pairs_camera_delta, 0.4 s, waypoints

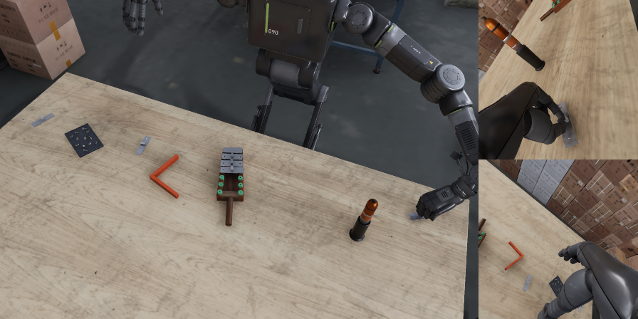R -266 -411 1126, -1 64 77, -40 70 -58, 96, tips 15 -12 123, 21 106 124, 4 106 125, -13 107 122, -28 104 102. L 600 172 1232, -1 63 77, 98 -15 13, 0, tips 15 -36 124, 16 -55 125, 6 -44 69, -10 -40 60, -21 -40 55. Base. Camera 1083, 1 -64 -77

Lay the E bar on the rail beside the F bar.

R: position x=+0 y=+0 z=+0 rotation rx=+0.0 ry=+0.1 rz=+0.0 | L: position x=+0 y=-2 z=-4 rotation rx=+0.0 ry=-0.1 rz=+0.0 thumb thumb_x=+1 thumb_y=-5 thumb_z=-1 index index_x=+1 index_y=+5 index_z=-2 middle middle_x=+0 middle_y=+0 middle_z=-2 ring ring_x=-1 ring_y=-2 ring_z=-2 little little_x=+0 little_y=-1 little_z=-1 | base forward=+0 left=+0 turn_left=+0.0
